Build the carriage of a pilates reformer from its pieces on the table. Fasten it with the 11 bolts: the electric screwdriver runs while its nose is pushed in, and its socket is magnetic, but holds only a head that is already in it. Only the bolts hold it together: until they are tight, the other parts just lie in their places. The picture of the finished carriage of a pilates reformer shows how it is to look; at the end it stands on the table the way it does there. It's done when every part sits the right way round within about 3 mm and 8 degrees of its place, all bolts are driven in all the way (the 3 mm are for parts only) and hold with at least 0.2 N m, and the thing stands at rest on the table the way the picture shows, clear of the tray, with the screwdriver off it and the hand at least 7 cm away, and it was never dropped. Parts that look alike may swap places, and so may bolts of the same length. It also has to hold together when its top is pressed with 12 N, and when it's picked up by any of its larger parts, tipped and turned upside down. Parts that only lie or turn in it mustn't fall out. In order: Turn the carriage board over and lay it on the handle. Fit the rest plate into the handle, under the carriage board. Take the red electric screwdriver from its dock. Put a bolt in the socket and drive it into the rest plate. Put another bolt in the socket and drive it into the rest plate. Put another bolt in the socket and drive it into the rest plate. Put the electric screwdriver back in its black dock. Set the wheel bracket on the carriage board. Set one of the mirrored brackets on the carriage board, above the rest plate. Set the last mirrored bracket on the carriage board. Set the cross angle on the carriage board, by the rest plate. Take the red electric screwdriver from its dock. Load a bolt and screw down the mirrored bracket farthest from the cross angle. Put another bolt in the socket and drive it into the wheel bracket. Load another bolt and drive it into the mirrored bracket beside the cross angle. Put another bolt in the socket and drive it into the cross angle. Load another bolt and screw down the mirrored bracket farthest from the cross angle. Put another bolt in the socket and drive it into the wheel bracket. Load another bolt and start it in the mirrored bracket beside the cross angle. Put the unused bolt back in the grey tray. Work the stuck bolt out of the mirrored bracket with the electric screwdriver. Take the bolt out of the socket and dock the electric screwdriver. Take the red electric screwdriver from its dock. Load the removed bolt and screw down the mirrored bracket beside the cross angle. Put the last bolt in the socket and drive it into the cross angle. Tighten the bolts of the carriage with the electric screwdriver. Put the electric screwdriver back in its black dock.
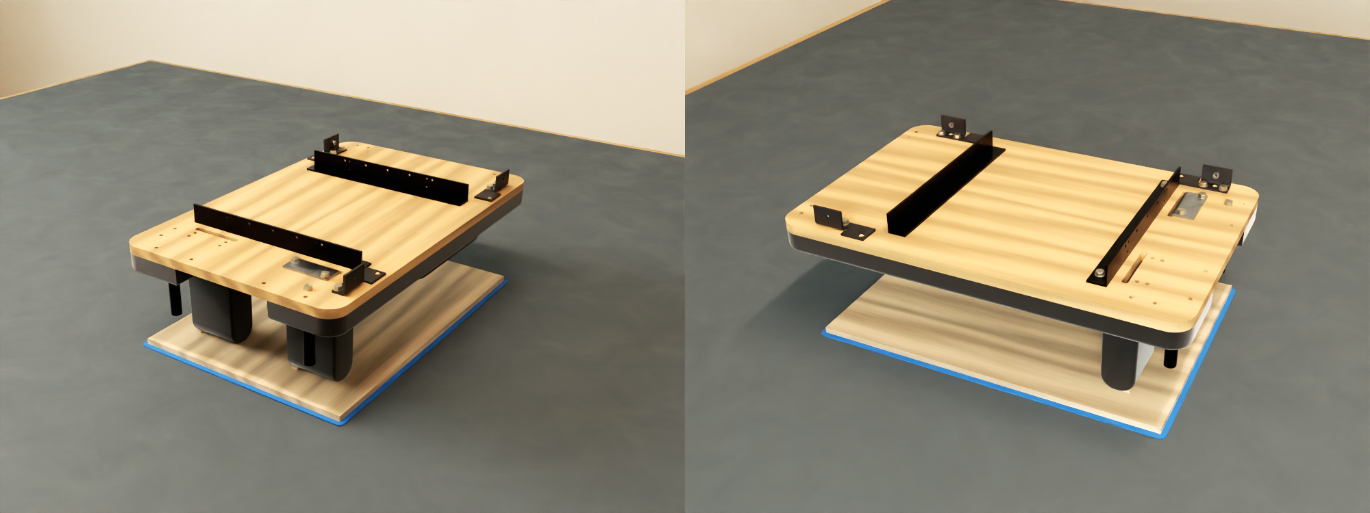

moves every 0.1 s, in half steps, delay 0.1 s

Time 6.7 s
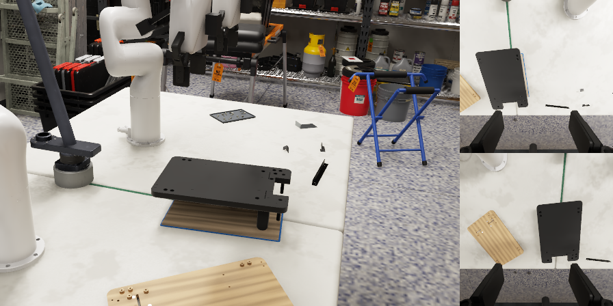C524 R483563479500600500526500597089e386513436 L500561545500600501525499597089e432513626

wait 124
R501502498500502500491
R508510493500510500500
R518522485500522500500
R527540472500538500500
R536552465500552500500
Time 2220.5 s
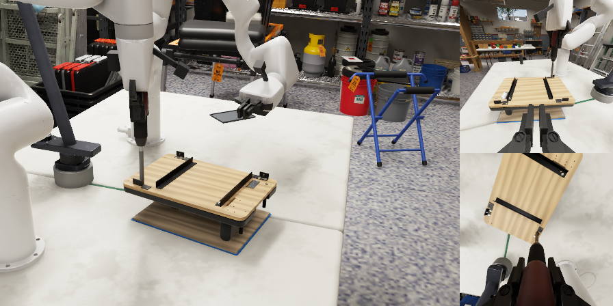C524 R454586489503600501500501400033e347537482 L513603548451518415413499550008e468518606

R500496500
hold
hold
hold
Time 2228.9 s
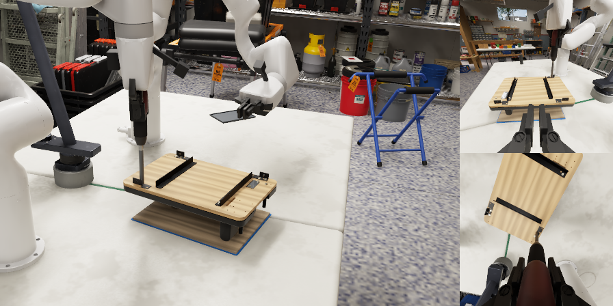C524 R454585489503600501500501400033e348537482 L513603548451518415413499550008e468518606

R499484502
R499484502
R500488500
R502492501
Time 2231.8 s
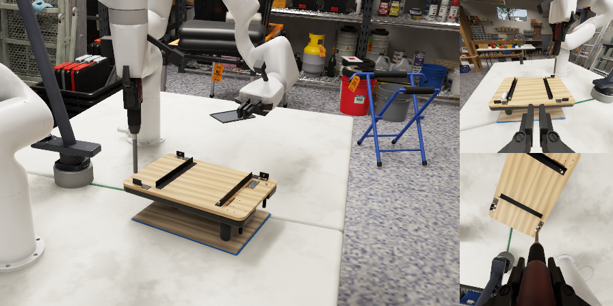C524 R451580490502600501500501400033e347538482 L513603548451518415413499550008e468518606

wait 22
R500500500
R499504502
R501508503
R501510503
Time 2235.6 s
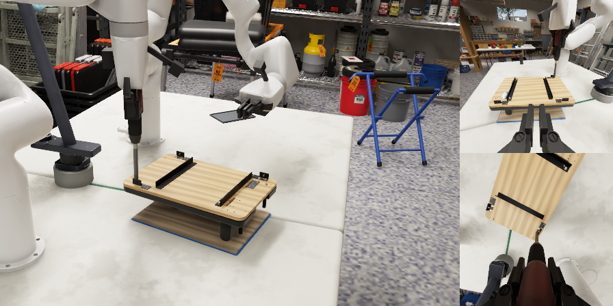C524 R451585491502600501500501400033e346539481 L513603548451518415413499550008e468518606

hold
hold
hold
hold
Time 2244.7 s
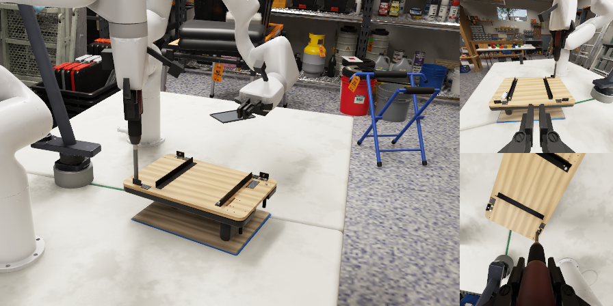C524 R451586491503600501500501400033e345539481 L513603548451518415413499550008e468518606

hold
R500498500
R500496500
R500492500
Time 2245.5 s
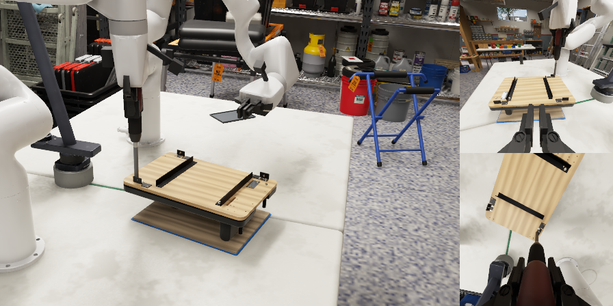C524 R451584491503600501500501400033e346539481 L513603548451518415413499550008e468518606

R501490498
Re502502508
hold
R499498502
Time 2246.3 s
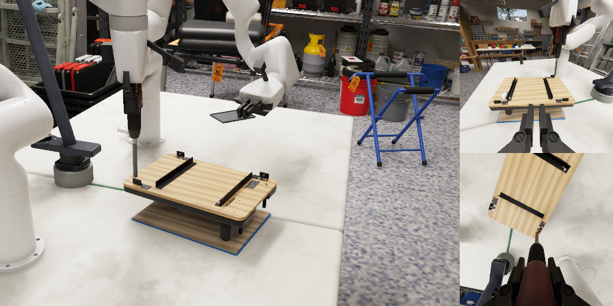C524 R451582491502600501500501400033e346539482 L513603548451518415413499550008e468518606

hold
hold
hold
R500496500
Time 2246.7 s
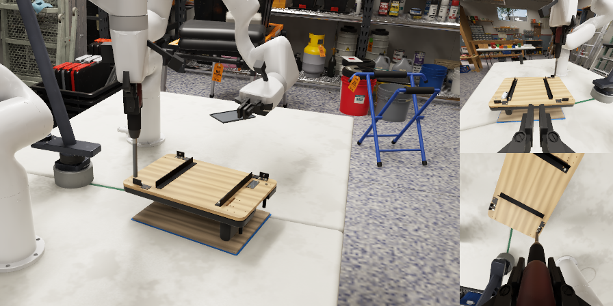C524 R451582491502600501500501400033e346539482 L513603548451518415413499550008e468518606

R503490502
R508484509
R519482523
R529484537
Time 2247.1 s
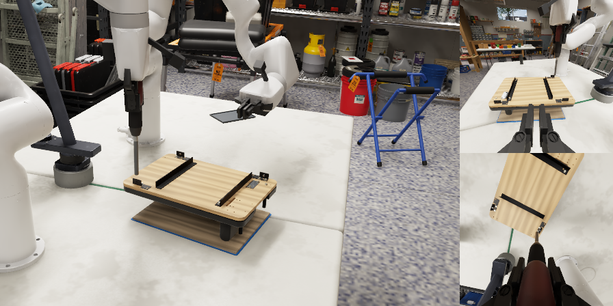C524 R452580493502600501500501400033e348537482 L513603548451518415413499550008e468518606

R545486554
R558490568
R566492579e569462516
R567494584
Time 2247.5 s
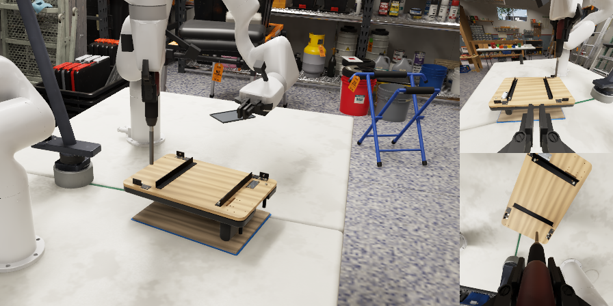C524 R462578505501600501500501400033e361529485 L513603548451518415413499550008e468518606

R556494583
R542494579
R520496566e530496512
R503502552
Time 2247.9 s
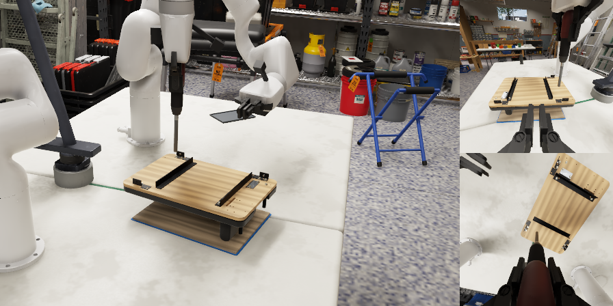C524 R472577522501600501500501400033e373524487 L513603548451518415413499550008e468518606

R487506534
R483508518
R487512506
R495510501
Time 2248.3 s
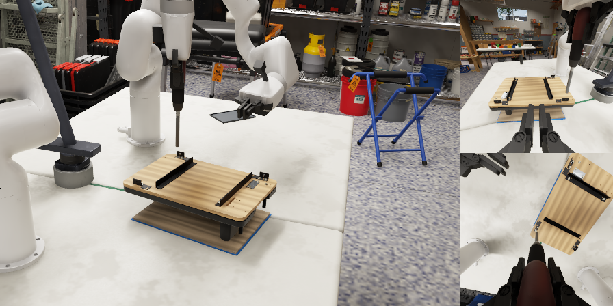C524 R470579529502600501500501400033e371525488 L513603548451518415413499550008e468518606

R498506499
hold
hold
hold
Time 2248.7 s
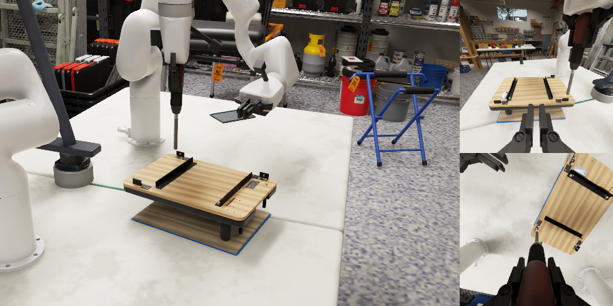C524 R470580529502600501500501400033e371525488 L513603548451518415413499550008e468518606

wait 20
R500500500
R502504501
R502510501
R502512501
R502512501
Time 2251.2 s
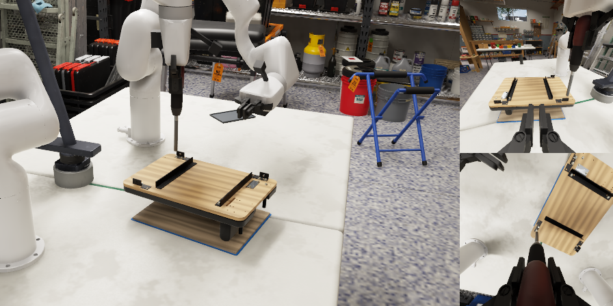C524 R470582529502600501500501400033e371525488 L513603548451518415413499550008e468518606

R499510502
R498510499
R500508500
R501506498
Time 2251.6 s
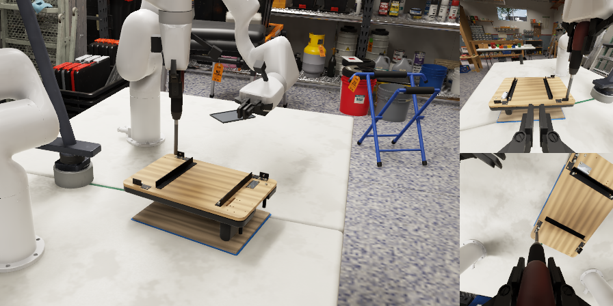C524 R470585529502600501500501400033e371526488 L513603548451518415413499550008e468518606

R502502501
R500500500
R500500500
hold
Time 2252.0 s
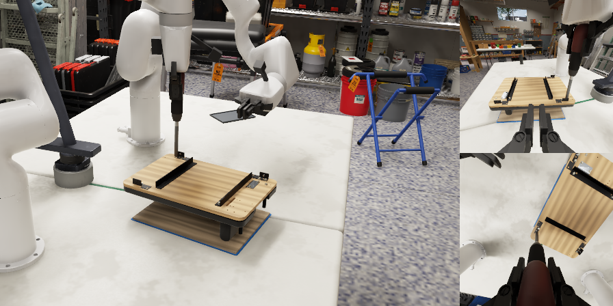C524 R470585529502600501500501400033e371526488 L513603548451518415413499550008e468518606

hold
hold
hold
hold
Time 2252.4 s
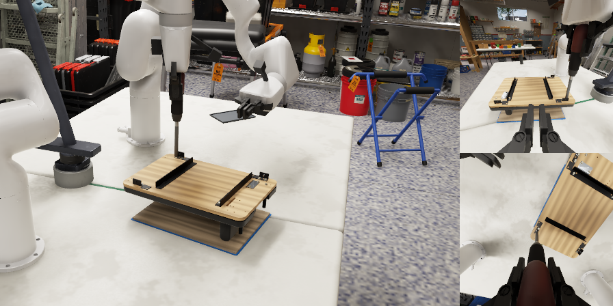C524 R470585529502600501500501400033e371526488 L513603548451518415413499550008e468518606

hold
hold
hold
hold
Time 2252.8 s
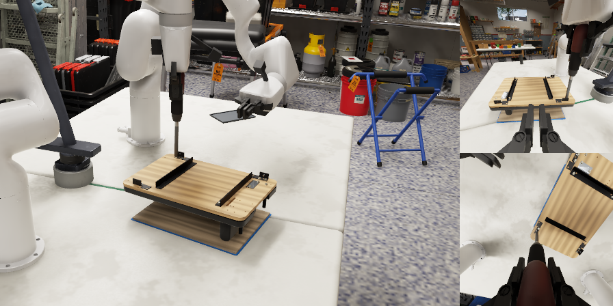C524 R470585529502600501500501400033e371526488 L513603548451518415413499550008e468518606

hold
hold
hold
hold
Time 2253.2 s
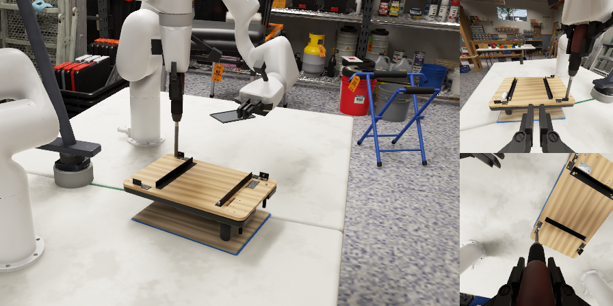C524 R470585529502600501500501400033e371526488 L513603548451518415413499550008e468518606

hold
hold
hold
hold
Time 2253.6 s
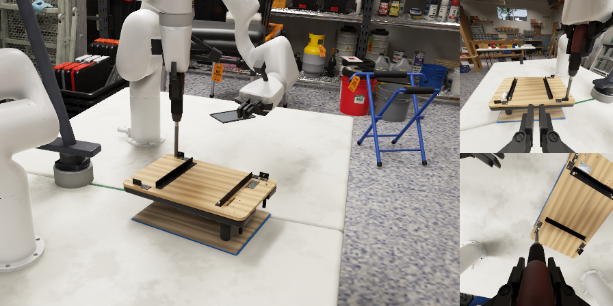C524 R470585529502600501500501400033e371526488 L513603548451518415413499550008e468518606

hold
hold
hold
hold
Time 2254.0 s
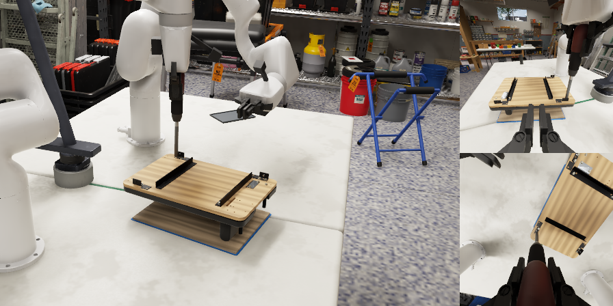C524 R470585529502600501500501400033e371526488 L513603548451518415413499550008e468518606

hold
hold
hold
hold
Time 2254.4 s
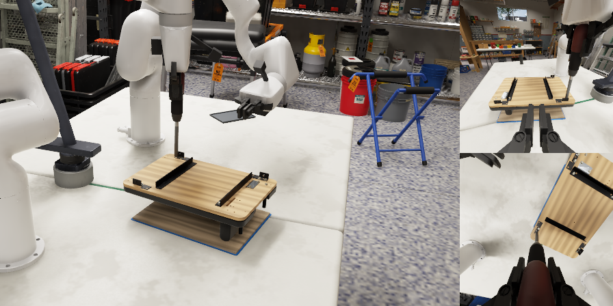C524 R470585529502600501500501400033e371526488 L513603548451518415413499550008e468518606

hold
hold
hold
hold
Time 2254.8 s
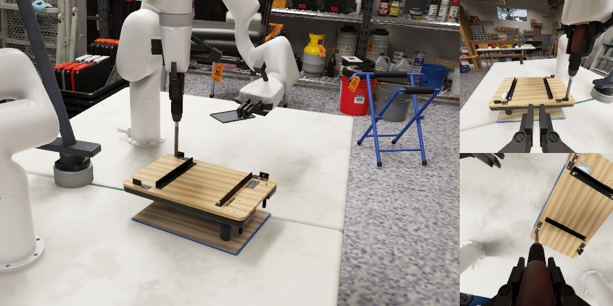C524 R470585529502600501500501400033e371526488 L513603548451518415413499550008e468518606

hold
hold
hold
hold
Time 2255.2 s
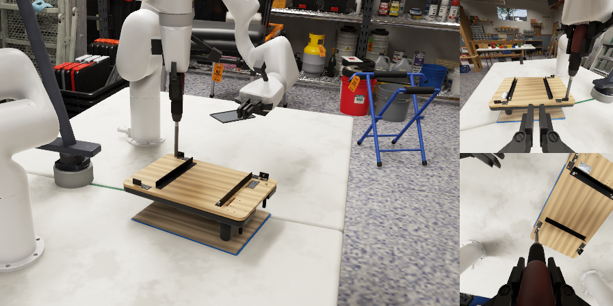C524 R470585529502600501500501400033e371526488 L513603548451518415413499550008e468518606

hold
hold
hold
hold
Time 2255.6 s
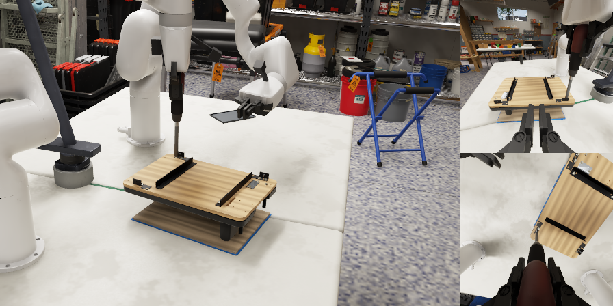C524 R470585529502600501500501400033e371526488 L513603548451518415413499550008e468518606

hold
hold
hold
hold
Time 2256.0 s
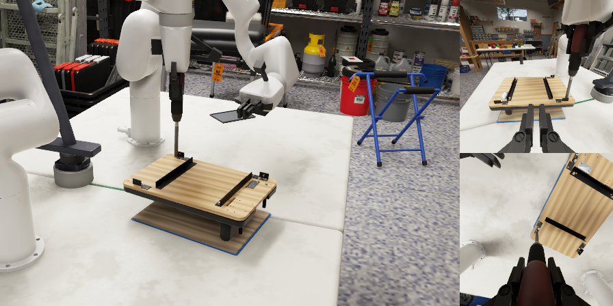C524 R470585529502600501500501400033e371526488 L513603548451518415413499550008e468518606

R500500500
R500504500
R500506500
R500510500
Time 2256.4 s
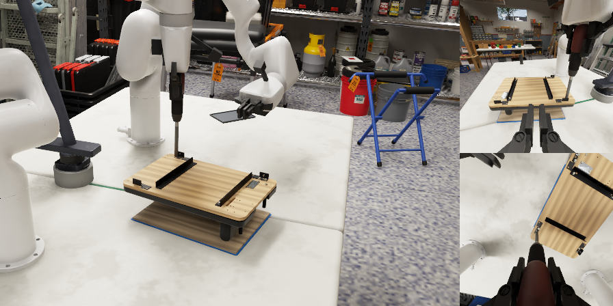C524 R470585529502600501500501400033e371526488 L513603548451518415413499550008e468518606

R500512500
R500512500
R498512499
hold
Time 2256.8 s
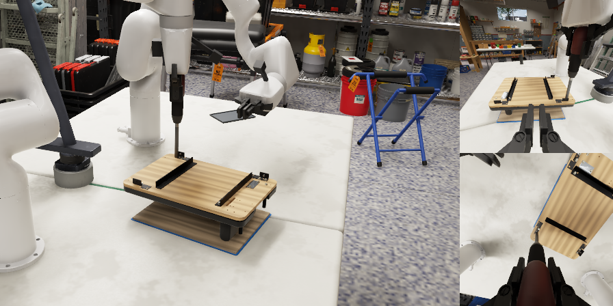C524 R470586529502600501501501400033e371526488 L513603548451518415413499550008e468518606

hold
hold
R499510497
hold
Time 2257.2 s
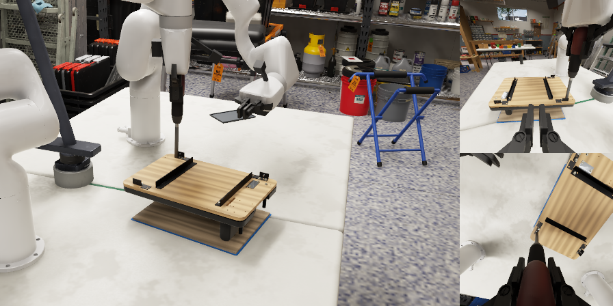C524 R470586529502600501500501400033e371526488 L513603548451518415413499550008e468518606

R498510499
hold
hold
R498510499
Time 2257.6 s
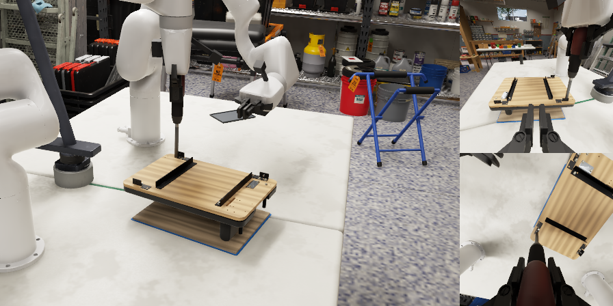C524 R470587529502600501500501400033e371526488 L513603548451518415413499550008e468518606

hold
hold
R498506499
R498500499
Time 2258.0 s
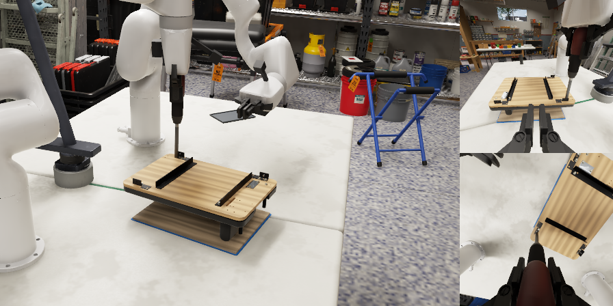C524 R470586529502600501500501400033e371526488 L513603548451518415413499550008e468518606

R498496499
R498494499
R500494500
hold
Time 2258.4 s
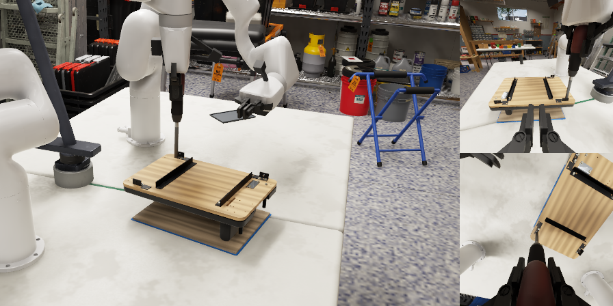C524 R470585529502600501500501400033e371526488 L513603548451518415413499550008e468518606

hold
hold
hold
hold
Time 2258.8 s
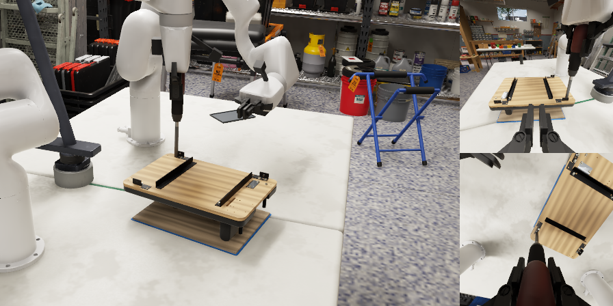C524 R470585529502600501500501400033e371526488 L513603548451518415413499550008e468518606

R500498500
hold
hold
hold
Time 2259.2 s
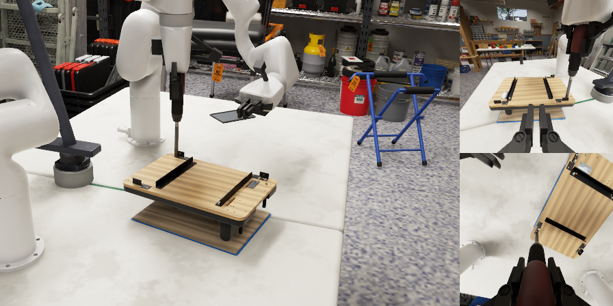C524 R470585529502600501500501400033e371525488 L513603548451518415413499550008e468518606

hold
hold
hold
hold
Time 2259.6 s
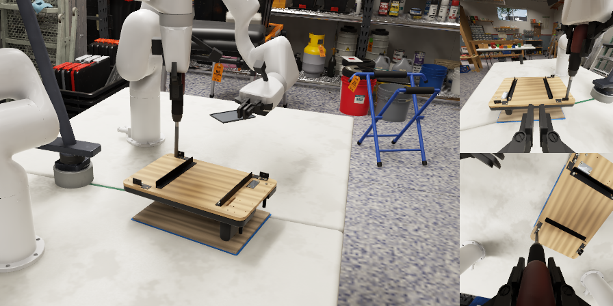C524 R470585529502600501500501400033e371525488 L513603548451518415413499550008e468518606

hold
hold
hold
hold
